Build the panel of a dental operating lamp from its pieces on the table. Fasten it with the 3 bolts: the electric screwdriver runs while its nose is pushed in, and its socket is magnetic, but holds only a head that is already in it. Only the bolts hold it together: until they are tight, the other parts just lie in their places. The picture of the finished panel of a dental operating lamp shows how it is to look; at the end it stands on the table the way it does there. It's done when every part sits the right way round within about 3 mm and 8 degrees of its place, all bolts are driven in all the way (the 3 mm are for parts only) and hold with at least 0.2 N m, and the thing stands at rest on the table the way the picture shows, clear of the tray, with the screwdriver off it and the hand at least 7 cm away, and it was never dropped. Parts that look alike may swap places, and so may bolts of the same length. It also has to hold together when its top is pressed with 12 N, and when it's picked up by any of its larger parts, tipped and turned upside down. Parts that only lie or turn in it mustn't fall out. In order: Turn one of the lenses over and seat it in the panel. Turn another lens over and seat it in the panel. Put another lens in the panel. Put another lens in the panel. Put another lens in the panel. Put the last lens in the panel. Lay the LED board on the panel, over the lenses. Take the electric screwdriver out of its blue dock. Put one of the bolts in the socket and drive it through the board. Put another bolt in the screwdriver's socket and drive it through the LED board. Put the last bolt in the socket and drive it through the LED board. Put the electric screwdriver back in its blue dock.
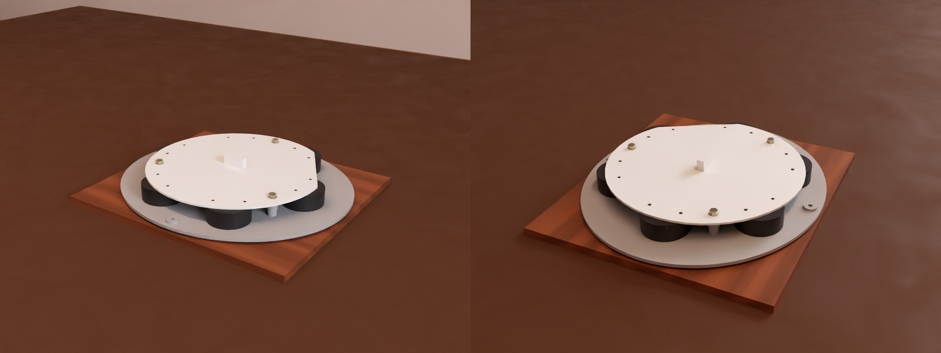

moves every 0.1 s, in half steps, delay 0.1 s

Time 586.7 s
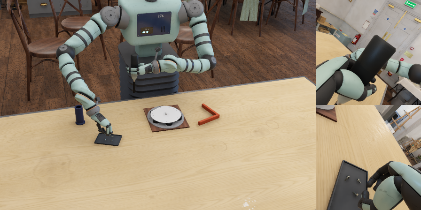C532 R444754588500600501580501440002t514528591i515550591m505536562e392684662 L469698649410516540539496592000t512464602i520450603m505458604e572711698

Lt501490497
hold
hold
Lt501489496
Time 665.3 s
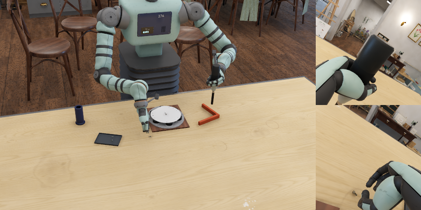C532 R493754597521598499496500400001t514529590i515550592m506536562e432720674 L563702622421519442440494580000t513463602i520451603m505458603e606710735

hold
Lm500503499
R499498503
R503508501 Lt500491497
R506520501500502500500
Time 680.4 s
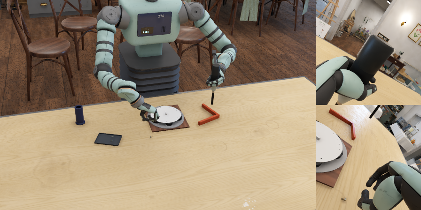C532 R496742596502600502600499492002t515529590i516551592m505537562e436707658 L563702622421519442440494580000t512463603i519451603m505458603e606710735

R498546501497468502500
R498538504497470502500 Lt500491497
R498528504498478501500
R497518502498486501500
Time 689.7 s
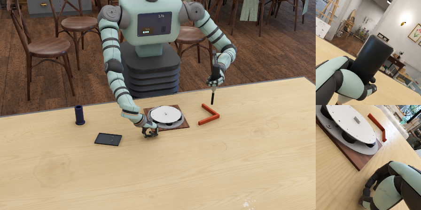C532 R497763597499600501595500530000t515533590i516545591m505537562e450699652 L563702622421519442440494580000t512464603i519451603m505458603e606710735

Rt500499500i499500500
Rt500501499i500499499m500500499
Rm500500497 Lt500491497
Rt500502499i500497499
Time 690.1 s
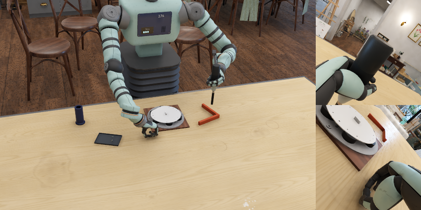C532 R497763597499600501595500530000t515533590i516544591m505537562e450698652 L563702622421519442440494580000t513463602i519451603m505458603e606710735

Rm500500497
Rm500500498
Rm500500498 Lt500490496i500502500
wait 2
Li500503499
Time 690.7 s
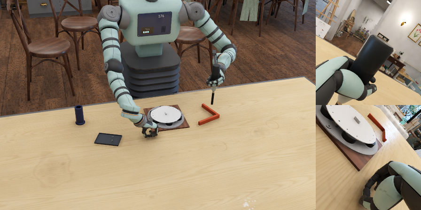C532 R497763597500600501595500530000t515533590i516544591m505537557e450699652 L563702622421519442440494580000t513463602i519450604m505458603e606710735

Lt499491497
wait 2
Ri500498499 Lt500490496
R497494502 Li500502500
R497488502t500501499
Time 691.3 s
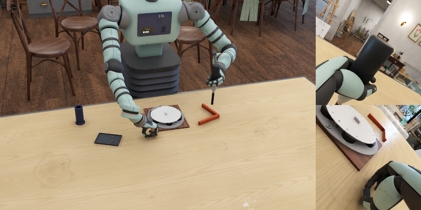C532 R497763597499600501595500530000t515533590i516544591m505537557e450699652 L563702622421519442440494580000t512464603i520451603m505458603e606710735

R498482504i500499499m500500501
R499478506 Lt500491497
R499480506t500501500i500499500
R498484504m500500501 Li499503499
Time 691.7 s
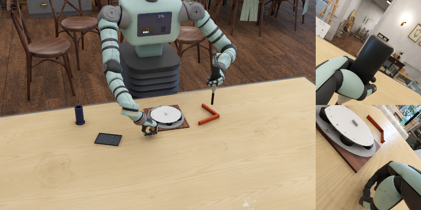C532 R497760597499600501595500530000t515533590i516544591m505537558e448700652 L563702622421519442440494580000t512463603i520450604m505458603e606710735

hold
R499494503
hold
hold
hold
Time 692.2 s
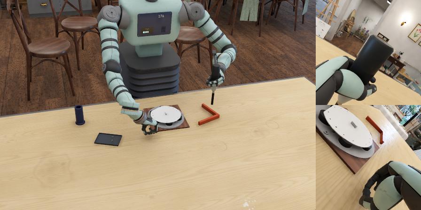C532 R497759597499600501595500530000t515533590i516544592m505536559e447700653 L563702622421519442440494580000t512464603i519450603m505458603e606710735

hold
Rm500500501
hold
hold
Lt501490496
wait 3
Lt500491497
hold
hold
R498494504 L499494498
R498490504 L502492492502498499500
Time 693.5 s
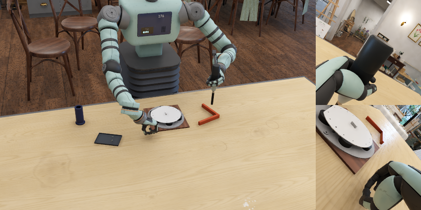C532 R497759597499600501595500530000t515533590i516544592m505536559e447700653 L563702622421519442440494580000t512464603i519450603m505458603e606710735

R501484502497498499500 L505490481504498500500e506486475
R506478501493498497500 L508490467506498501500
R511470503490498495500 L511488453509496504500
R515464502487496494500 L514486442511496503500
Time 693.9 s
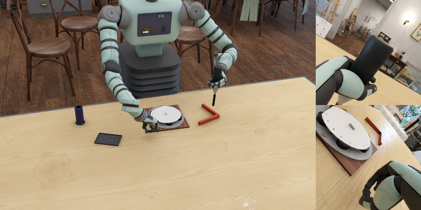C532 R498756596501600498595500531000t515533590i516544592m505536559e446701653 L565701616421520442439490579000t512464603i519450603m505458603e606708730

R523462500481494493500 L512486429514494503500
R533462501477492489500 L510486421515492505500
R540464501473492486500 L502488416517492504500
R548470501470492486500 L491490414517492504500e467460412
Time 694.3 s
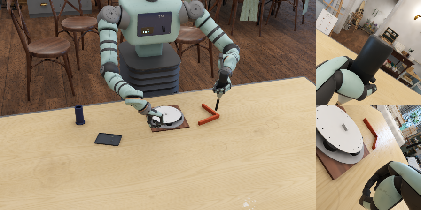C532 R505748596508598482593499536000t515533590i516544592m505536559e444705656 L568699599422522441437480575000t512464603i519450603m505458603e605702715

R552482501468490487500 L477492418517492504500
R552490501467490485500 L466496422519492505500
R553502502467490485500e514516515 L453500432519490505500
R554512500467490485500 L440504445519490505500
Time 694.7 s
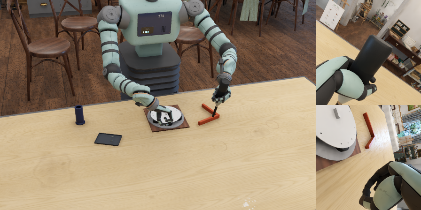C532 R517745595520590461590498543000t515533590i516544592m505536559e447708660 L563699580424526440435467568000t512463603i519450603m505458603e596694697

R552518501469492484500e514506508 L432508455519490505500
R546522502471492487500e509502504 L431512465519490505500
R534522502475494490500e511500503 L434514477517492504500
R527522502480496491500 L439514488514492503500m500503499
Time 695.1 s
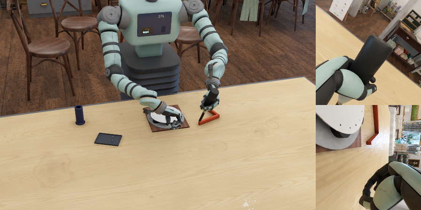C532 R529749594532576444587500549000t515533590i516544592m505536559e449710662 L549703570426531440433454559000t512463603i519450603m505458603e582689684

R521516504486496492500i500499499 L450512496511494503500
R513510506490496495500 L464514499508496502500
R507504503 L475508501506498501500m500504498
R502500503 L487504506
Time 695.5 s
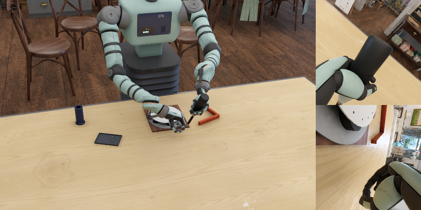C532 R533753594537569438586500552000t515533590i516543592m505536559e452711664 L539707568428533439432448553000t513463603i519450603m505458604e573687680

L496500505502498499500
hold
hold
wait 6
R499496503 Lm499505498
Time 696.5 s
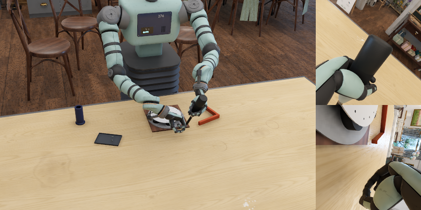C532 R533753594537569437586500551000t515533590i516544591m505536559e452711664 L538708568428534439432448551000t513463603i519450603m506458603e571687680

hold
hold
Lm500504498
hold
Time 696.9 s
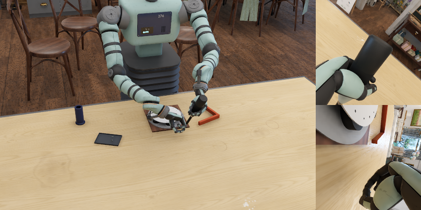C532 R533753594537569437586500551000t515533590i516544591m505536559e452711664 L538708568428534439432448551000t513464603i519450603m505458603e571687680

hold
Lm499504498
hold
hold
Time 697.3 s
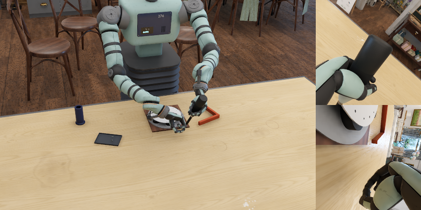C532 R533753594537569437586500551000t515533590i516544591m505536559e452711664 L538708568428534439432448551000t513464603i519450603m505458603e571687680

Lm500503498
hold
Lm500503499
hold
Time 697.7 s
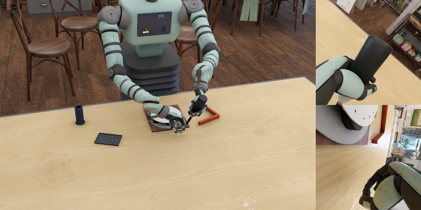C532 R533753594537569437586500551000t515533590i516544591m505536559e452711664 L538708568428534439432448551000t513463603i519450603m505458603e571687680

hold
Lm500504498
hold
hold
hold
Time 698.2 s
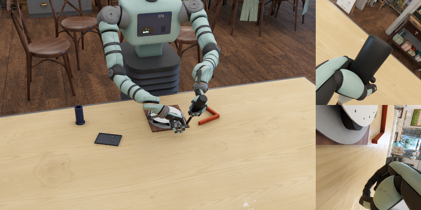C532 R533753594537569437586500551000t515533590i516544591m505536559e452711664 L538708568428534439432448551000t513463603i519450603m505458603e571687680

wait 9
Ri500499500
hold
hold
Rt500501499
hold
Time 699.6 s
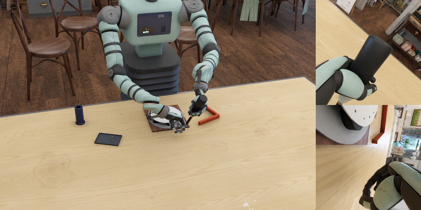C532 R533753594537569437586500551000t515533590i516543592m505536559e452711664 L538708568428534439432448551000t513463603i519450603m505458603e571687680

hold
hold
Rt500501500
hold
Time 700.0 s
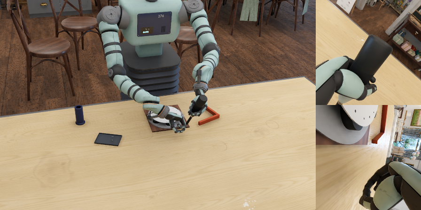C532 R533753594537569437586500551000t515533590i516543592m505536559e452711664 L538708568428534439432448551000t513463603i519450603m505458603e571687680

hold
hold
hold
hold
